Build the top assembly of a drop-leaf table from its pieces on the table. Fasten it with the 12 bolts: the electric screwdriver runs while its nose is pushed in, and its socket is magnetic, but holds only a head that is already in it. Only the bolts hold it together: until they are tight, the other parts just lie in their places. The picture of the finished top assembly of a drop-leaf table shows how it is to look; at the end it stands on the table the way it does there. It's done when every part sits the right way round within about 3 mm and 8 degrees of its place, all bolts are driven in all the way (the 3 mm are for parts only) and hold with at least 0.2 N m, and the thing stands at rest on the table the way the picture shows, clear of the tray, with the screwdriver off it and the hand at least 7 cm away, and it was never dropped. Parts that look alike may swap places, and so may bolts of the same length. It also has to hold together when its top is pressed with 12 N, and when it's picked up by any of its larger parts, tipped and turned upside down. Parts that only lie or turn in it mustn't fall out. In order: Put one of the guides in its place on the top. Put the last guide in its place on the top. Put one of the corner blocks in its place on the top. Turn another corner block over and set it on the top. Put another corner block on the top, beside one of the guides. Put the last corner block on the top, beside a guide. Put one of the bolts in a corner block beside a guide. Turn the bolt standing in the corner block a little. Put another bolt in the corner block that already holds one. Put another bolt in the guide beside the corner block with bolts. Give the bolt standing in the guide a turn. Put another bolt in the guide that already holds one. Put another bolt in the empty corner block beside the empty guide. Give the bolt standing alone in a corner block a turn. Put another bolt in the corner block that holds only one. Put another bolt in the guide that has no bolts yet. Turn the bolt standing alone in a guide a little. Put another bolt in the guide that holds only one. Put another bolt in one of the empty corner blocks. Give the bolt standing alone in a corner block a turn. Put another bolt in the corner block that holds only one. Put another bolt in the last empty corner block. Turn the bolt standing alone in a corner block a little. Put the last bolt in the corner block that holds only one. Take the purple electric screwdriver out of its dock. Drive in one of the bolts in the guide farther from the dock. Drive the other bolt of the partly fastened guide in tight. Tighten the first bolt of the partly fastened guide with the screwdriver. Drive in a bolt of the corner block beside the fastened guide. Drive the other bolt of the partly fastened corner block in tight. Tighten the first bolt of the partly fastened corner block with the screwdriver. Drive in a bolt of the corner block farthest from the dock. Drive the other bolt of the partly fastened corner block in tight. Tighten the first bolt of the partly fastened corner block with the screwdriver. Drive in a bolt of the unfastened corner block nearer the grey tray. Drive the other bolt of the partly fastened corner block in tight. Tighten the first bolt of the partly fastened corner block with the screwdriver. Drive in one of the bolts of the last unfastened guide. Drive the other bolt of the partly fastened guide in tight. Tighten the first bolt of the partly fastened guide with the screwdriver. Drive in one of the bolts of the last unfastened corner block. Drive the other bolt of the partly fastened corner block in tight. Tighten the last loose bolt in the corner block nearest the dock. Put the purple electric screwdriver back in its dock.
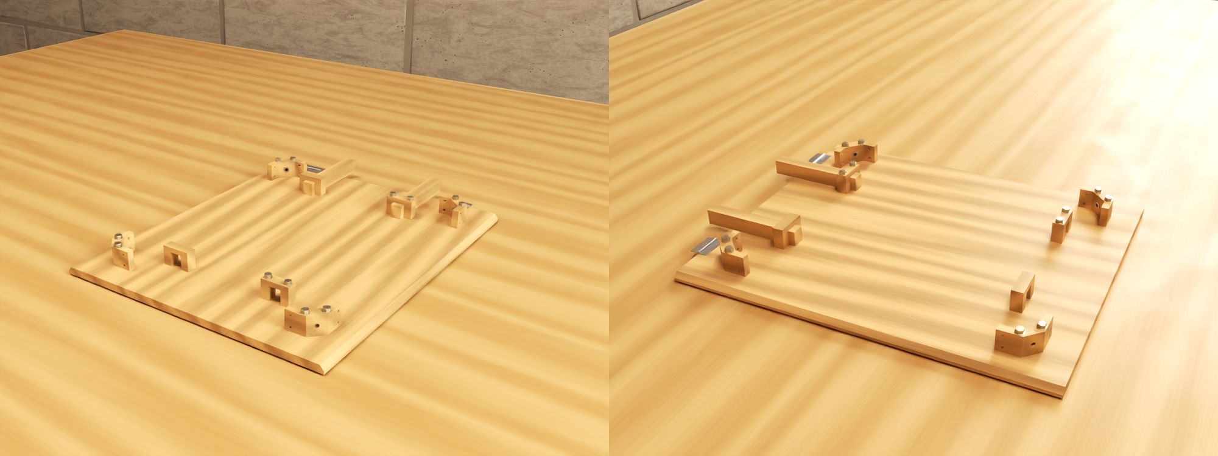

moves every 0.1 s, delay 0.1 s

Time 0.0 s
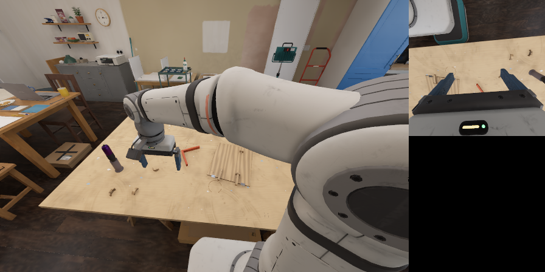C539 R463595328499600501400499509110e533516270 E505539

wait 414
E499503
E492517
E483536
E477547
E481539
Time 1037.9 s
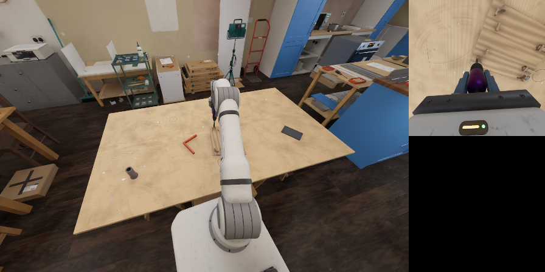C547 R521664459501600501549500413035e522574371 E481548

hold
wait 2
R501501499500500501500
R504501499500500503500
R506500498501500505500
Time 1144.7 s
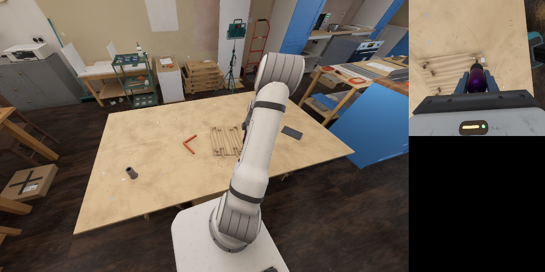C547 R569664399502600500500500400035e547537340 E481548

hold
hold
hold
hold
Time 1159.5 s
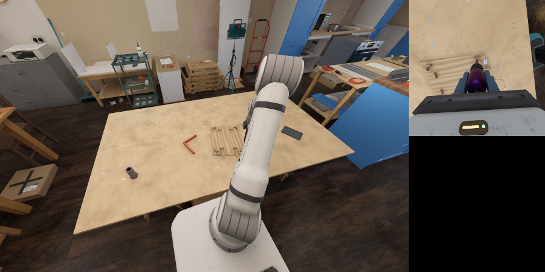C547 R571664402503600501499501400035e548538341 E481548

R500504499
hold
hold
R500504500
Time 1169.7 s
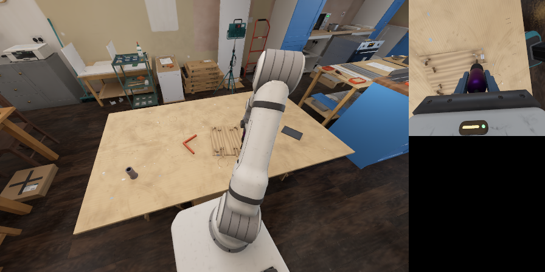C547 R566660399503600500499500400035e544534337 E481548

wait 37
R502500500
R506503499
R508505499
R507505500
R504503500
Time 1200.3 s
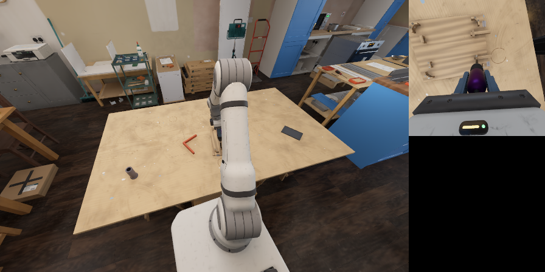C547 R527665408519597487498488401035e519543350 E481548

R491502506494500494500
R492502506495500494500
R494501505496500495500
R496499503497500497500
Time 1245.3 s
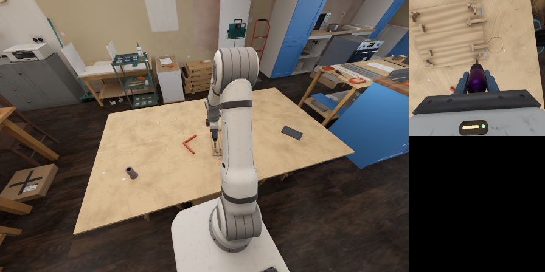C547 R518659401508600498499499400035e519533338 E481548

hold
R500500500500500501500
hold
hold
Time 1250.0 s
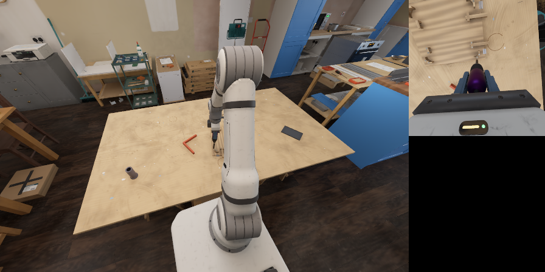C547 R518660400503600500499500400035e520532337 E481548

R507502498
R506502499
R504502499
R501501499
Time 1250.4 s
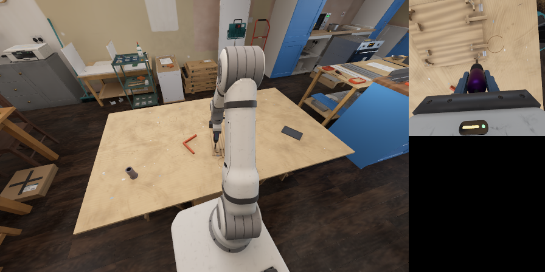C547 R520661399503600500499500400035e522532338 E481548

R500501500
R500501500
R500501500
R500501500
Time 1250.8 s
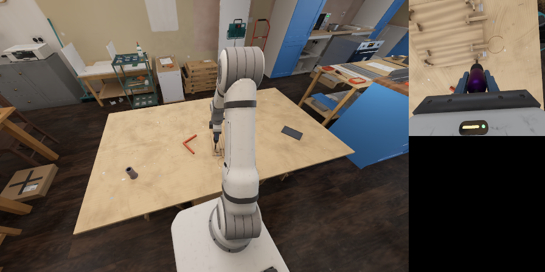C547 R521662399503600500499500400035e522533338 E481548

R500501500
R500501500
R500501499
R500501499
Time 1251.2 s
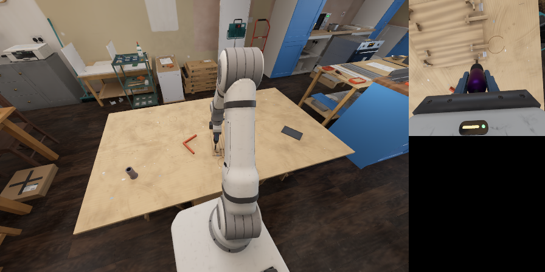C547 R521663399503600500499500400035e522533339 E481548

R500502500
R500501500
hold
hold
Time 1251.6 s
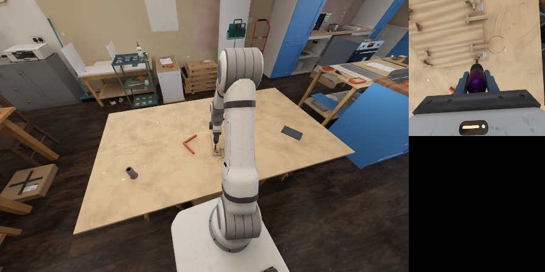C547 R521663399503600500499500400035e522534340 E481548

R500502499
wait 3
R500502500
hold
hold
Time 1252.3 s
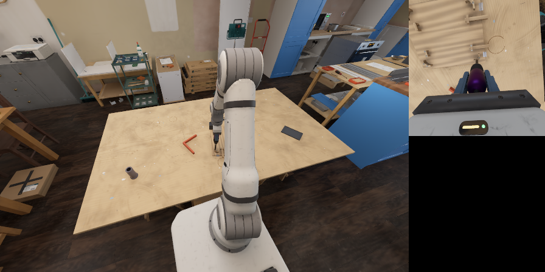C547 R521664400503600500499500400035e521534340 E481548

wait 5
R500503500
hold
R500504500
R500504499
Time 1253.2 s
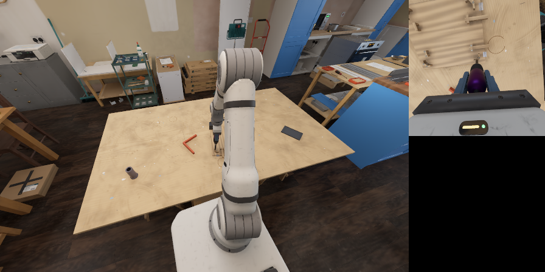C547 R521664400503600500499500400035e521534340 E481548

hold
hold
hold
R500503500
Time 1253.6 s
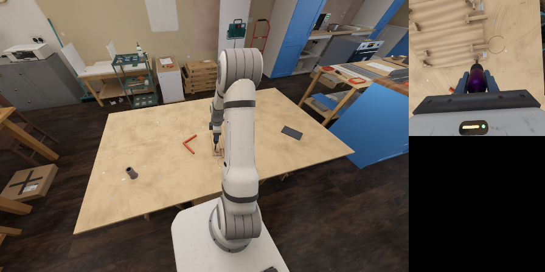C547 R521664400503600500499500400035e521534340 E481548

hold
hold
hold
hold
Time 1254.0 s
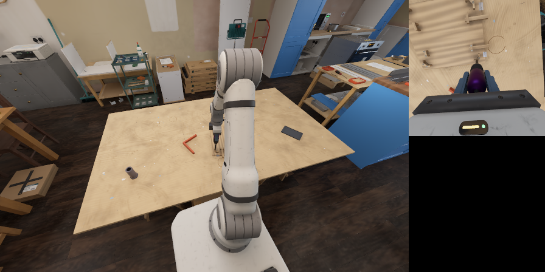C547 R521664400503600500499500400035e521534340 E481548

R500504499
hold
hold
hold
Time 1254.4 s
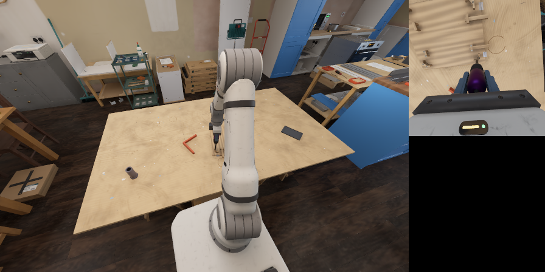C547 R521664400503600500499500400035e521534340 E481548

hold
hold
R500504500
hold
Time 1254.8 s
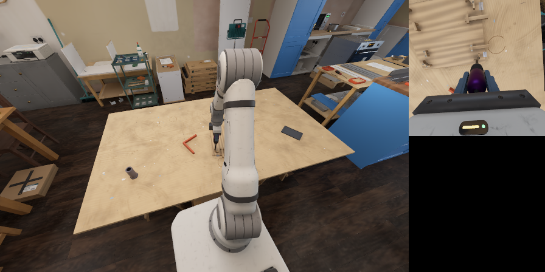C547 R521664400503600500499500400035e521534340 E481548

hold
hold
hold
hold
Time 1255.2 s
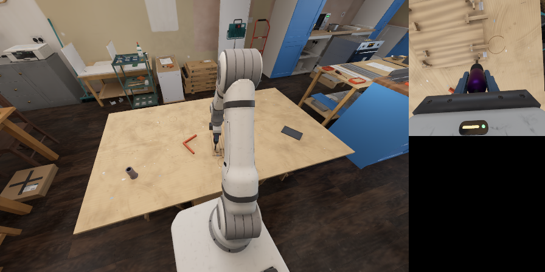C547 R521665400503600500499500400035e521534341 E481548

hold
hold
hold
hold
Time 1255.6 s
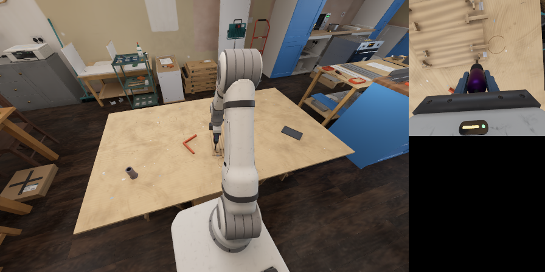C547 R521665400503600500499500400035e521534341 E481548

hold
hold
R500502499
R500501499
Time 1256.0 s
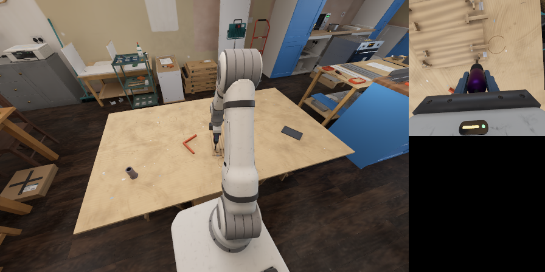C547 R521665400503600500499500400035e521534341 E481548

R500500499
hold
hold
R500501500
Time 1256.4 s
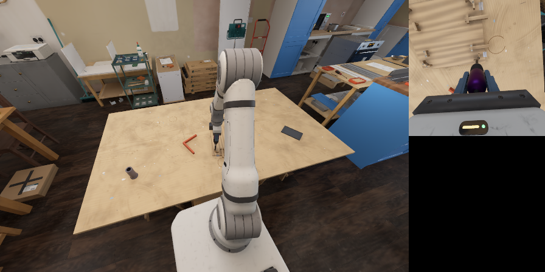C547 R521664399503600500499500400035e521534340 E481548

hold
hold
R500501499
hold
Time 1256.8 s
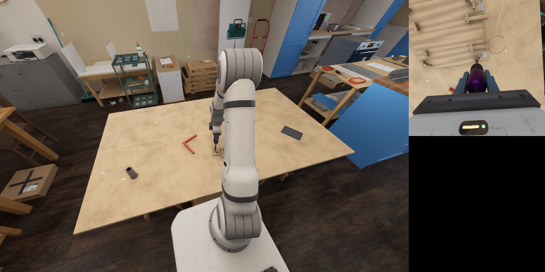C547 R521664400503600500499500400035e521534340 E481548

hold
R498500500499500499500
R496500502498500496500
R493500503497500494500
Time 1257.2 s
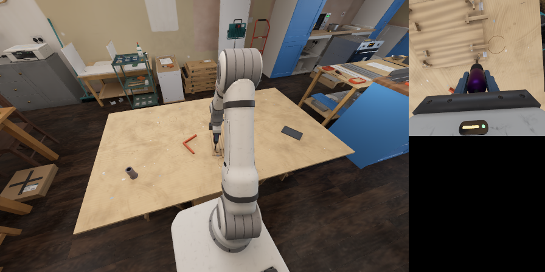C547 R520664399504600500499500400035e521534340 E481548

R491500503497500493500
R490501503496500492500
R489501504496500492500
R489502505496500492500
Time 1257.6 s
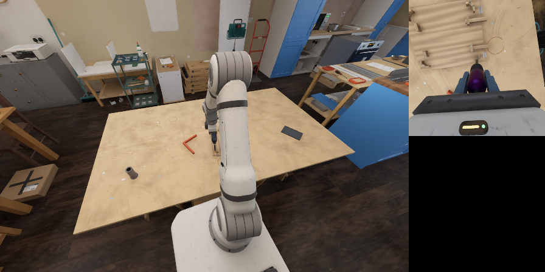C547 R516664401515599495499495400035e516536342 E481548

R489502504496500492500
R489502504496500492500
R489503504496500492500
R490503504496500493500
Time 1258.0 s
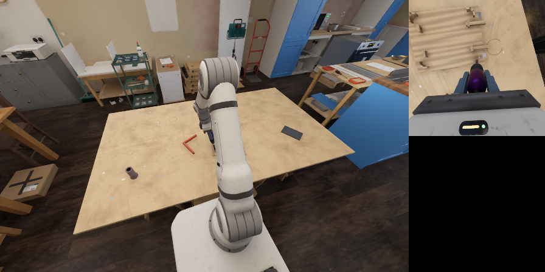C547 R512665403528595490498490401035e510541346 E481548

R491502504497500494500
R493501503498500495500
R495500502498500497500
R497498501
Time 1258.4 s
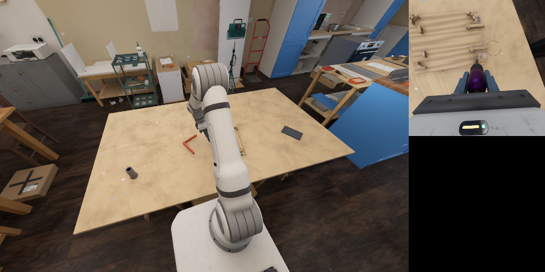C547 R509666404538591485497485401035e505546350 E481548

R498495500500500499500
R499492499
R499490499
R502489499500500502500
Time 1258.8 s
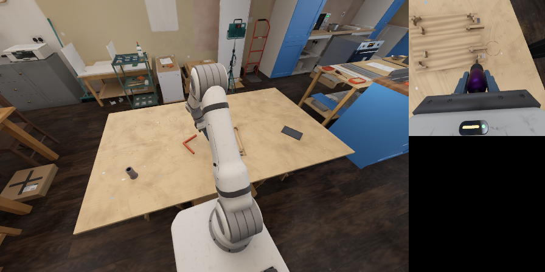C547 R508665404539591485496485401035e504546350 E481548

R505489497501500504500
R510490494503500508500
R514492491505500511500
R518493489506501514500
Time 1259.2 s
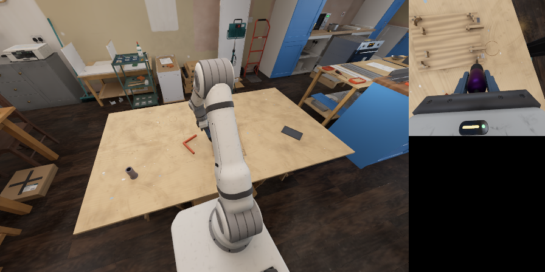C547 R511661403531594488498488401035e507542346 E481548

R519493489506500515500
R518493489506500515500
R516495490506500513500
R512498492505500510500
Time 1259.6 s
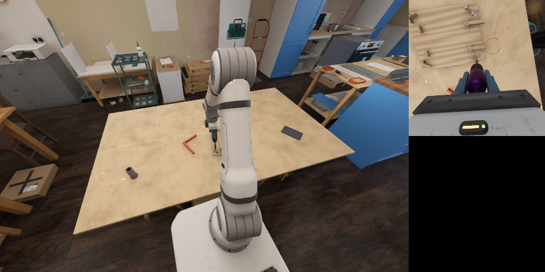C547 R518659399511599496499496400035e517533339 E481548

R507502495503500506500
R503502497
hold
R500499500500500500500
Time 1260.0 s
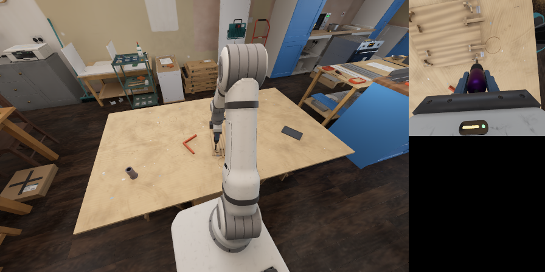C547 R521659397503600500499500400035e522531335 E481548

hold
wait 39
R501499499
R504501499
R506503499
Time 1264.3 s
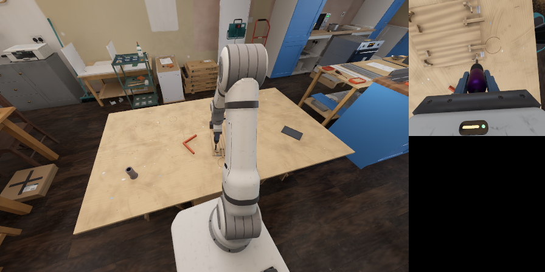C547 R521660397503600500499500400035e522531336 E481548

R506503500
R505502500
R503501500
R501501499
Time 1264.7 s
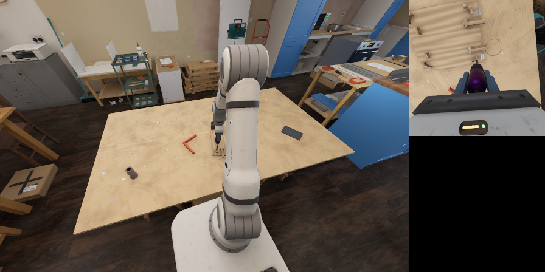C547 R523661397503600500499500400035e523531336 E481548

R499501500
R499501500
hold
R500500499
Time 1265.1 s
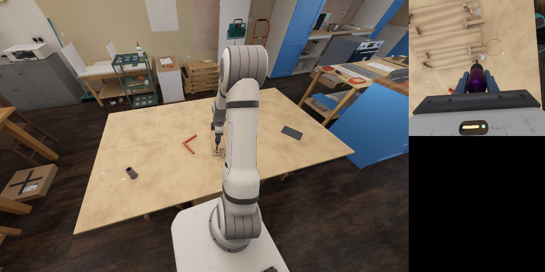C547 R523662397504600500499500400035e523532337 E481548

R500501499
R500502500
R501501500
R500502499
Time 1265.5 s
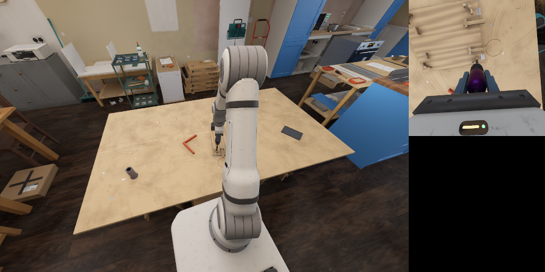C547 R523663397504600500499500400035e523532338 E481548

R500503499
hold
R500503499
hold
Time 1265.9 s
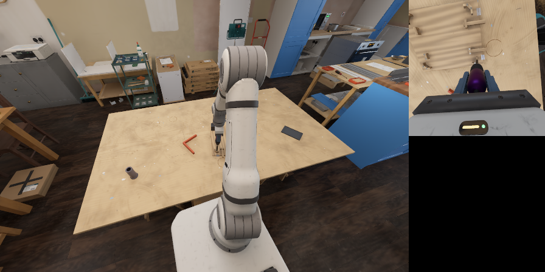C547 R523663397504600501499501400035e523532338 E481548

hold
R500503500
hold
hold
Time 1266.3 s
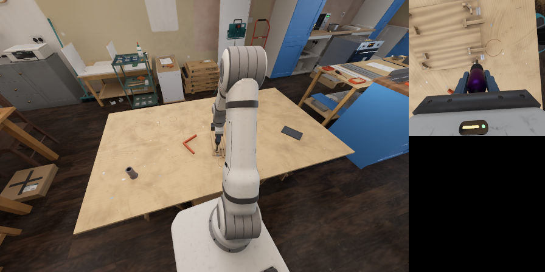C547 R523663397504600500499500400035e523532338 E481548

hold
hold
hold
hold
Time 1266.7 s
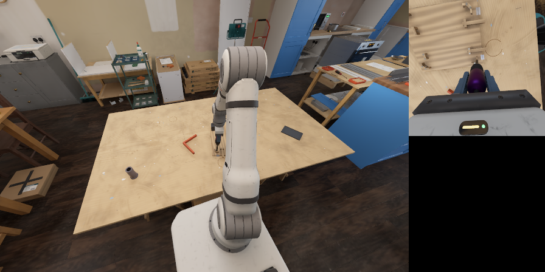C547 R523663397503600500499500400035e523533338 E481548

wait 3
R500502500
R500503500
hold
R500503500
R500503500
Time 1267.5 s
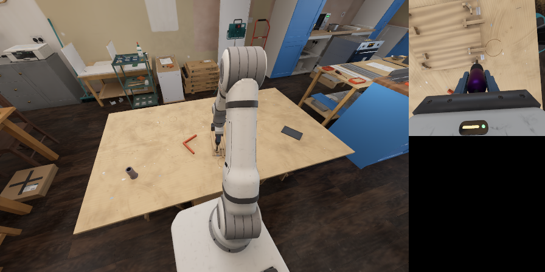C547 R523664397503600500499500400035e523533339 E481548

hold
R500504500
hold
hold
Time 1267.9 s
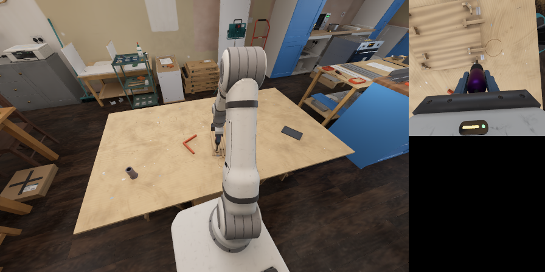C547 R523664397503600500499500400035e523533339 E481548

hold
hold
hold
hold
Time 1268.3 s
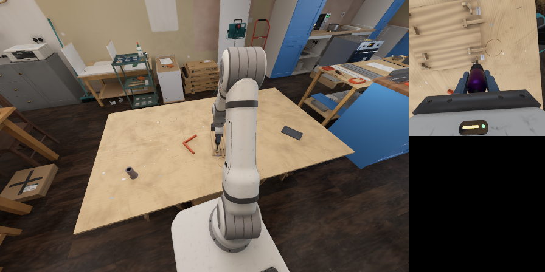C547 R523664397503600500499500400035e523533339 E481548

R500503500
R500504500
hold
hold
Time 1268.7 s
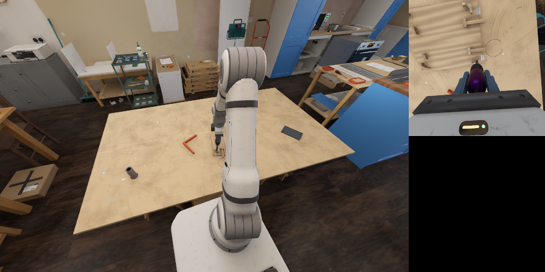C547 R523664397504600500499500400035e523533339 E481548

hold
hold
hold
R500503500
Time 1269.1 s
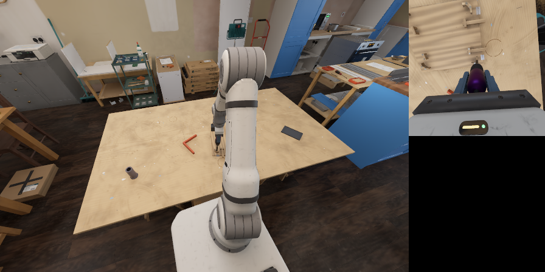C547 R523664397504600500499500400035e523533339 E481548

hold
R500504500
hold
hold
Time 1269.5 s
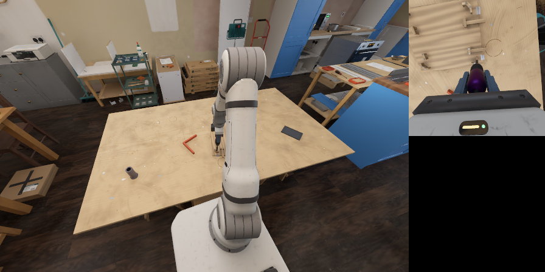C547 R523665397504600500499500400035e523533339 E481548

hold
hold
hold
R500504500
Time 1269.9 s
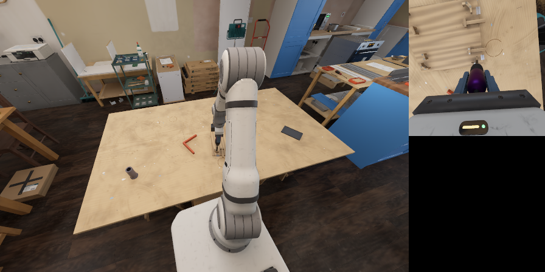C547 R523665397504600500499500400035e523533339 E481548

hold
hold
hold
hold
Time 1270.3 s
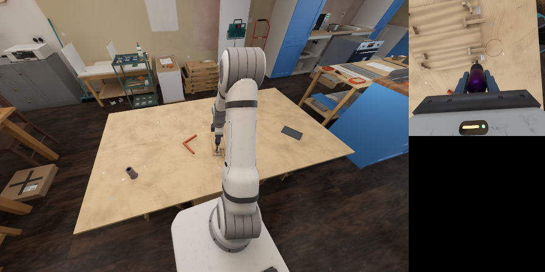C547 R523665397504600500499500400035e523533339 E481548

hold
hold
hold
hold
